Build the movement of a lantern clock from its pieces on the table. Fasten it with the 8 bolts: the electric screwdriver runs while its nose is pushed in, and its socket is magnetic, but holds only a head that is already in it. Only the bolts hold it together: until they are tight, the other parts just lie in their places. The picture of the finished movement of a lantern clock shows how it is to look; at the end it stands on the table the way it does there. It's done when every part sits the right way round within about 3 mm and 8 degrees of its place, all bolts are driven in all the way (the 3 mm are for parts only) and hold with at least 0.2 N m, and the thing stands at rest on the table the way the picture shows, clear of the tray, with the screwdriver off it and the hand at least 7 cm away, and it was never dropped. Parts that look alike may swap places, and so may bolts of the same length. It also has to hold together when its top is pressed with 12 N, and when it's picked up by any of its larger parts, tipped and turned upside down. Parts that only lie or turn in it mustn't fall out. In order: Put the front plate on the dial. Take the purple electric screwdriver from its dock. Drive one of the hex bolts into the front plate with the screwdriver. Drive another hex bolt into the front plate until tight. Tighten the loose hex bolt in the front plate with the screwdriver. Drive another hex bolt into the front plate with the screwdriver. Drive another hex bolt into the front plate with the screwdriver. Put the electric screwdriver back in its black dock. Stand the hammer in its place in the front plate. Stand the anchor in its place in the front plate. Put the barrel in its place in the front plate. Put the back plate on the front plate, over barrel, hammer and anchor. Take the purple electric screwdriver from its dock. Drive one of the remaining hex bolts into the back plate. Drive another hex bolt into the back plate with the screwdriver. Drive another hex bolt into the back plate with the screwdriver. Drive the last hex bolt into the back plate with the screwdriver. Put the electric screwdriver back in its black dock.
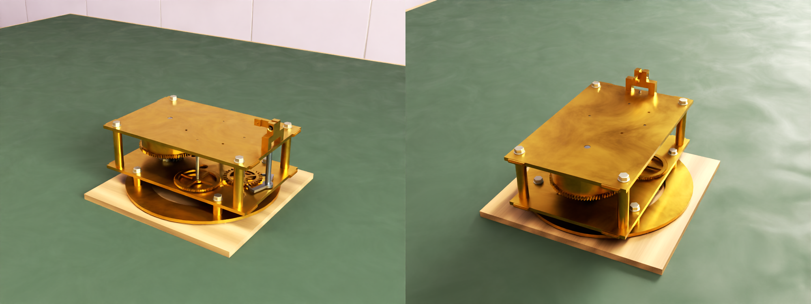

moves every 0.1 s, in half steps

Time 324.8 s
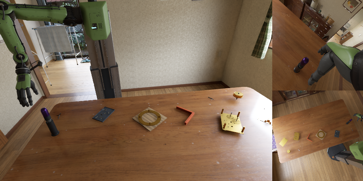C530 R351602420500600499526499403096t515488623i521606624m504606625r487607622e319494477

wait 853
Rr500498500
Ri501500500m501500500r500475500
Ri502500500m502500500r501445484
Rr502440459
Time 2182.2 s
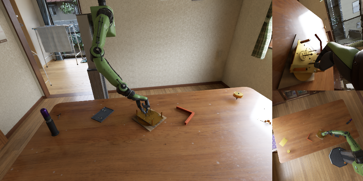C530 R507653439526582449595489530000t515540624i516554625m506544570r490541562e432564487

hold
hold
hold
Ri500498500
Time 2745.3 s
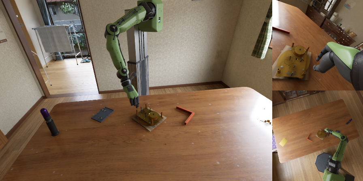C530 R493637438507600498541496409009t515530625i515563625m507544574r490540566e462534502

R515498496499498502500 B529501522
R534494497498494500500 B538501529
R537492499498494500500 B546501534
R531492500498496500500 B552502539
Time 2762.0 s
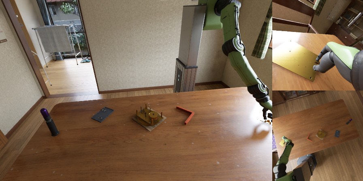C530 R699663420509600498564493423009t515530625i515563625m507544574r490540566e645562471

hold
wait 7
R500502500
R500504500
R500506500
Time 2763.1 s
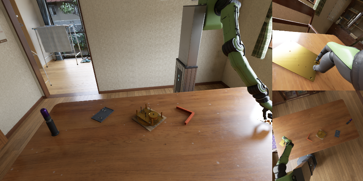C530 R699664419509600498564493423009t515530625i515563625m507544574r490540566e646562472

hold
hold
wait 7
R500500500500500500500t500506500i501495500
hold
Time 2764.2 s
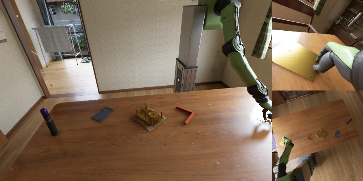C530 R699664419509600498564493423005t515532625i516561626m507544574r490540566e646563472

Ri501495500
Rt499506500i500495500
Rt499505500i500495500m500499501
Rt499505500i500495500
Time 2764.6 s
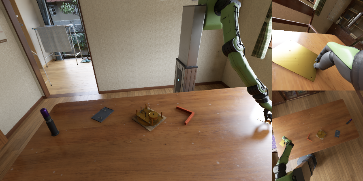C530 R699664419509600498564493423000t516538625i516555626m507544574r490540566e646563472

Rt499504500i500495500
Rt500506498i501494498m500500499r500500499
R498498500t500508497i501493497m500500497r500500497
Rt500508497i501494498
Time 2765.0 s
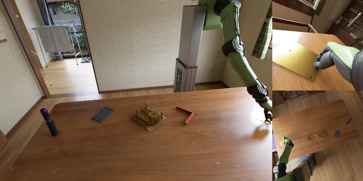C530 R699664420509600498564493423000t516542624i517552625m507543573r490540564e646563472

R500496500m500500497r500500497
Rt500505498m500500497r500500497
Ri501494498m500500497
Rm500500497r500501498
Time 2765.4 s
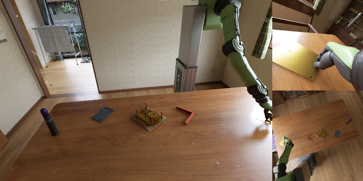C530 R699664419509600498564493423000t516542624i517552625m507543569r490541560e646563472

Rm500500497r500501498
Rt500510497i502491497
Rt500512496i502489496m500500497r500501498
Rr500501498
Rm500501498r500501498
Rm500501498r500501498
hold
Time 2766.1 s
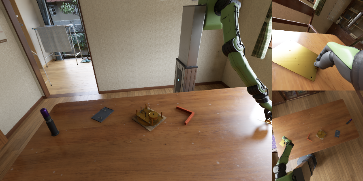C530 R699664419509600498563493423000t516543624i517551625m507544564r490543556e646563472

Rm500501498
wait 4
R500496502
R500492502
R500490500i502489495e502494501
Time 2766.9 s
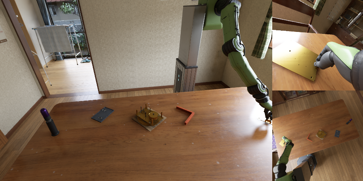C530 R699663419509600498564493423000t516543624i517551625m507545562r490543556e645562471

R500492500
Ri502489496
hold
hold
